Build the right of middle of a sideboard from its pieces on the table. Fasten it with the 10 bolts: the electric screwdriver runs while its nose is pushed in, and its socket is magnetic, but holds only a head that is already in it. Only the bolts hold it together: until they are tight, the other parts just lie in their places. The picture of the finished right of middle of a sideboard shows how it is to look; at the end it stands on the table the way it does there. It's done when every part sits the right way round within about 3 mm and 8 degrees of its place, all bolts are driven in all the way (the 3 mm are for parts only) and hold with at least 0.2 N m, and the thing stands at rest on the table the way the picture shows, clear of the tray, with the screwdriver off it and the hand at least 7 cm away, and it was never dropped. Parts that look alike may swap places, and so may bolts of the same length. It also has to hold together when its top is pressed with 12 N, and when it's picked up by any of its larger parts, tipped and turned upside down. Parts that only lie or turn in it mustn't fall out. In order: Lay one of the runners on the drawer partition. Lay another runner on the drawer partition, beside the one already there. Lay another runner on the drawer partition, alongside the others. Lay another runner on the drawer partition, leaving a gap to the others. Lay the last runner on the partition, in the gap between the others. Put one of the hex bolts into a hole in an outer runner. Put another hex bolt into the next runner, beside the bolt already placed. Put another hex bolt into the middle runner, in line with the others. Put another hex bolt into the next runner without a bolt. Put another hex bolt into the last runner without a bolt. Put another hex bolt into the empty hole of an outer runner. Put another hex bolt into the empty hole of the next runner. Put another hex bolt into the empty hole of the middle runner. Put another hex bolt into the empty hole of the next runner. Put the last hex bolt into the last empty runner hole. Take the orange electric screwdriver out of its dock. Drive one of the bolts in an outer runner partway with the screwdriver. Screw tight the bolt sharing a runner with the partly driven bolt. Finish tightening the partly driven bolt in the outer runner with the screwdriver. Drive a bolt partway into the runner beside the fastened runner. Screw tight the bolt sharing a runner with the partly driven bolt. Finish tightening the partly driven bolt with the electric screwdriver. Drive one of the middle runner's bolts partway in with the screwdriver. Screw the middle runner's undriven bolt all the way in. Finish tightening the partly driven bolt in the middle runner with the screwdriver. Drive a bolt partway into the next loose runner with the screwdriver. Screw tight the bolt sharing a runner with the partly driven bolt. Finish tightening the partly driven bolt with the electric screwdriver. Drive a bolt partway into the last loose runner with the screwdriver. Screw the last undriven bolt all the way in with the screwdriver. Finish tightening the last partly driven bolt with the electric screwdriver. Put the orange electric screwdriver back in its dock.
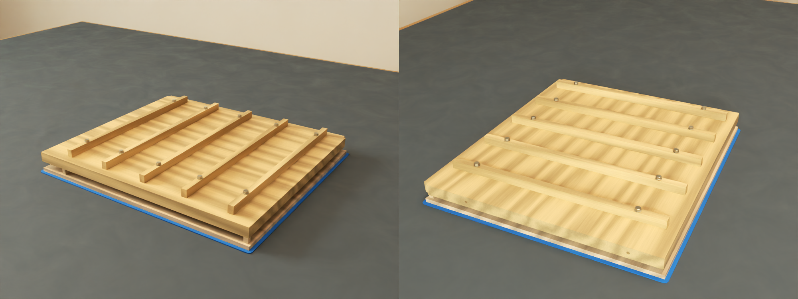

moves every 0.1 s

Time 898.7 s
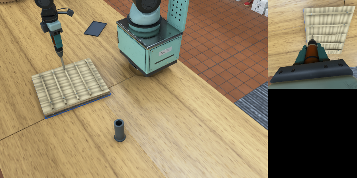C547 R412684494500600500557500418035e462562503

hold
hold
R500503500
hold
hold
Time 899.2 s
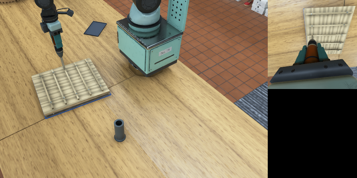C547 R412684494500600500557500418035e462562503

hold
R500503500
hold
R501503500
hold
